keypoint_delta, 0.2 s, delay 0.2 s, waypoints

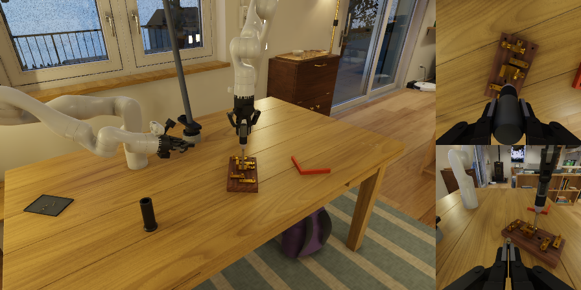R -130 506 943, 77 34 54, 57 -1 -82, 1. L 87 463 973, -1 100 -2, 97 1 23, 31. Camera 687, -1 48 88, 100 3 0

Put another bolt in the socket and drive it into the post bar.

R500500500503500496498500504 L486443500469499492529500507
